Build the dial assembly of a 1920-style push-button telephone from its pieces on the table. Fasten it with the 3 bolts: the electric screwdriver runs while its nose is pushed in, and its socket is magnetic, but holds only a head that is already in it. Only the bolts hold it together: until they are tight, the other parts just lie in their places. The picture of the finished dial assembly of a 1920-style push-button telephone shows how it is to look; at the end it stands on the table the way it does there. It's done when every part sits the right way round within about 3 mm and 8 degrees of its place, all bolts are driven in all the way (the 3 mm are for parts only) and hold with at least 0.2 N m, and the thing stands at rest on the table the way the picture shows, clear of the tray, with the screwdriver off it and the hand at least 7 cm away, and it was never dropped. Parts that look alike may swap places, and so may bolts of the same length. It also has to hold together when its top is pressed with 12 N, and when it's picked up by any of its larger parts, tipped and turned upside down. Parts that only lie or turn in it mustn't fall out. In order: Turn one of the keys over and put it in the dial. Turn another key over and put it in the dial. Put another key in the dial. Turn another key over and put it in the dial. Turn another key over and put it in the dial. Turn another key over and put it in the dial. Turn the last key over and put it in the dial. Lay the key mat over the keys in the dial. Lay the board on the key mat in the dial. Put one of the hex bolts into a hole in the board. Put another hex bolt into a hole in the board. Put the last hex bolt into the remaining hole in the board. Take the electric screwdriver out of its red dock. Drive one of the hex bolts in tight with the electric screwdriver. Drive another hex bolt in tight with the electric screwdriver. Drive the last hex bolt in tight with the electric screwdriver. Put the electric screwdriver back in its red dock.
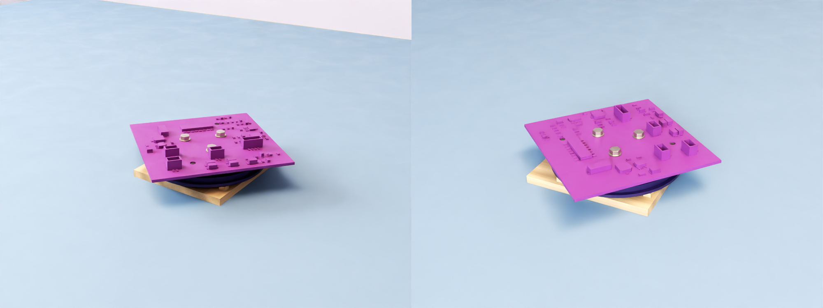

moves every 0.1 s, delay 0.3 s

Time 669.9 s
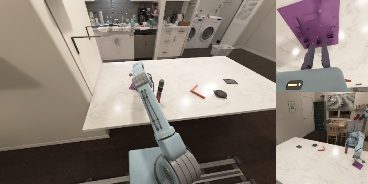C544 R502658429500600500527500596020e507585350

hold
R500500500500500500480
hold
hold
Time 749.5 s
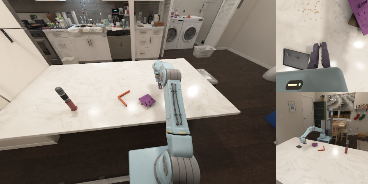C544 R550646405513584447403501477008e548578355

R490499493504518500500
R491499493504518499500
R491500494505517499500
R491499494505518499500
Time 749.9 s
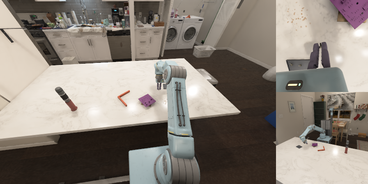C544 R546646402498588452400500505008e551570351

R491499494504518499500
R491499493504518499500
R491500493504517498500
R491500493504517498500
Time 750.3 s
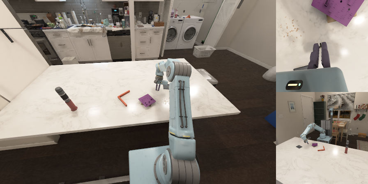C544 R542646400487591460405500532008e551563346

R491500494504517497500
R492499494504518497500
R493499494503518497500
R493499494503517497500
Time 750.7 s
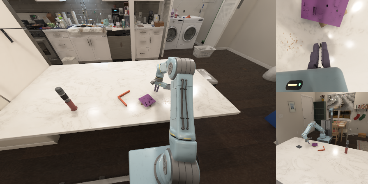C544 R538646396480594471417500556008e549556341

R492499493503518496500
R492499493503518496500
R492499493503517496500
R492500494502517496500
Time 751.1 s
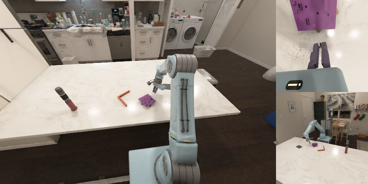C544 R535646394478596481435500576008e546550335

R492500493502518496500
R493499493502518496500
R493499493501517496500
R493499493501517496500e489492491
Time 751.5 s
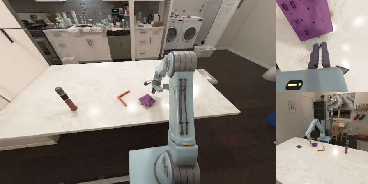C544 R531646391481598491458500591008e540545330

R493500492501518495500
R493499493500518495500
R492499493500517495500
R493499492500517495500
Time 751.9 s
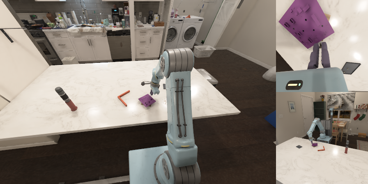C544 R528646388484599497481500598008e536543327

R493499492500517496500
R493500492499518496500
R493500493499518496500
R493500493498518495500
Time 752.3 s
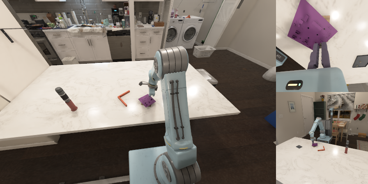C544 R525645384492600501511500599008e527540322

R493499492498517495500
R493499491498517496500
R493499491498517496500
R493499492498517496500
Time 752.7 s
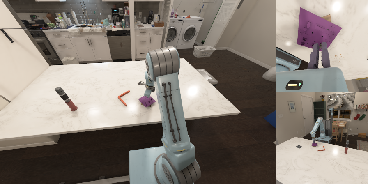C544 R522645381499600500538500592008e519540319

R495499494498512497500
R498500497499507499500
R499500499499504500500
R498499498499504499500
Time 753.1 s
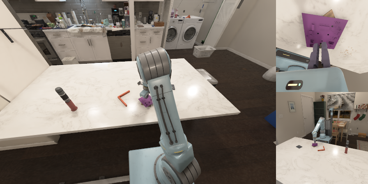C544 R519645377505600497560500580008e512541316

R498499498499504499500
R498500498499504499500
hold
hold
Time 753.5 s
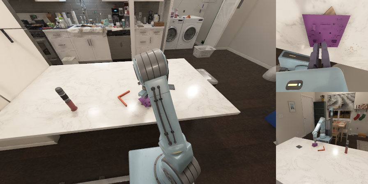C544 R518644376506600495566500575008e511541316

hold
hold
hold
hold
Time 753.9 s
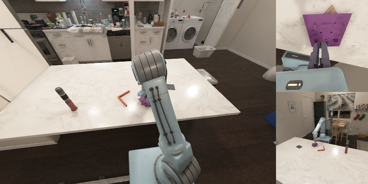C544 R518645376506600494568500573008e510541316

hold
hold
B500497500
B500490500
B500485500
B500488500
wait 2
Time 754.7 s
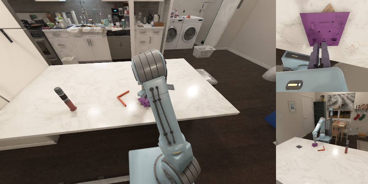C544 R518645376506600494568500573008e510541316

hold
hold
hold
hold
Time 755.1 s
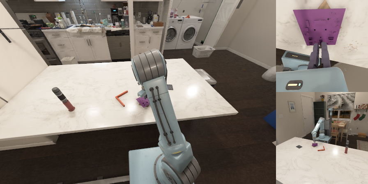C544 R518644376506600494568500573008e510541316

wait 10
R500501500
R500506500
R501511500
R500511500
R499509499
hold
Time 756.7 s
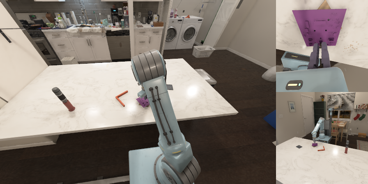C544 R518647376506600494568500573008e510542317

R500502500
hold
R500500500
hold
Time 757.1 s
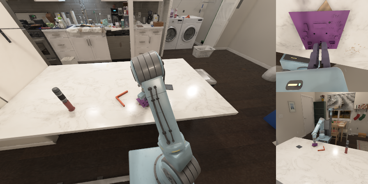C544 R518649375506600494568500573008e509544318

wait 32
R500502500502501499500
R501503499503501497500
R501504499504500497500
R501504500503500497500
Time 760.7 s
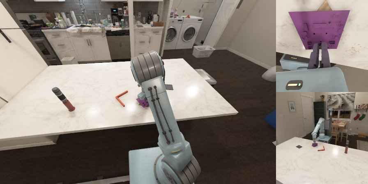C544 R518650375507600495568499573008e509544318

R501503500502501498500
R500503499
R500502499
hold
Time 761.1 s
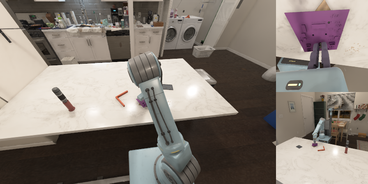C544 R518651375511599499569493572008e507544317

R501501500499499499500
R501501500498500498500
R500501500497500497500
R500501500496500496500
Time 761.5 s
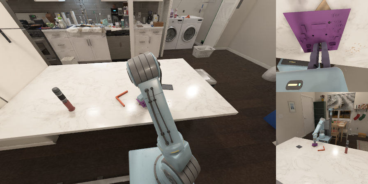C544 R518652375511599499569493572008e506544317

R500501501496500495500
R500501501496500495500
R499501500495500495500
R499501500495500495500
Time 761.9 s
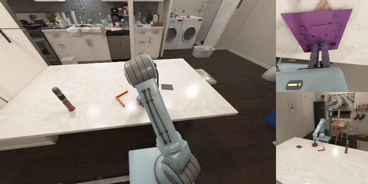C544 R518652375517598494568493573008e503547318

R500501500495500495500
R500502500494500494500
R499502501496500496500
hold
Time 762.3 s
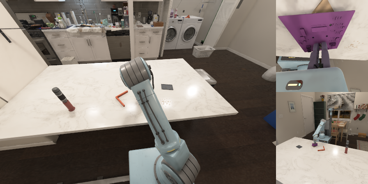C544 R518653375524596487568493573008e499551320

R500500500
hold
hold
hold
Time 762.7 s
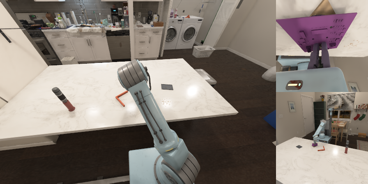C544 R518653375528595483567493573008e497553321

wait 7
R500500500500500500514
R500500500500500500505
hold
hold
hold
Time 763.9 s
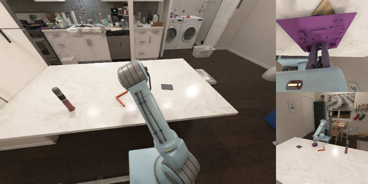C544 R518653375528595483567493573022e497553321

hold
R500498500
R501493501
R501489501
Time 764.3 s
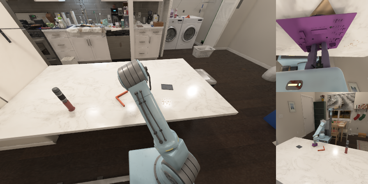C544 R518653375528595483567493573013e497553321

R501486500
R500488499
hold
R500499500
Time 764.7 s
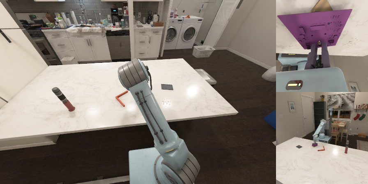C544 R518649375528595483567493573013e498551319

hold
hold
hold
hold
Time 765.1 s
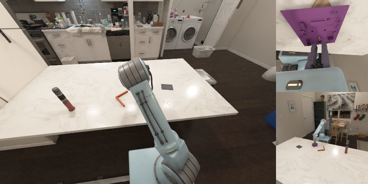C544 R518647375528595483567493573013e498550319

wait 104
R502496502501496501500
R504492504501491502500
R505494506502487503500
R505499507503485504500
R506500508503483505500
R507501508502482505500
